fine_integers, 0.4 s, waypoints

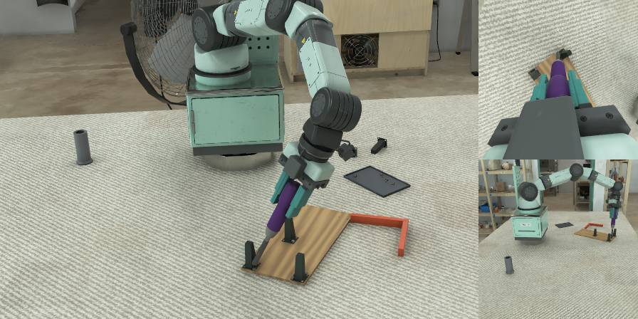R 601 88 168, -7 -42 -90, -73 -60 33, 35. Camera 1819 -7 840, -91 0 -42, 3 100 -4
60086,8776,16838,24771,-10999,1522,3494

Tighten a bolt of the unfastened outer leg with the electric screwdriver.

60088,8794,16901,24754,-10993,1531,2497
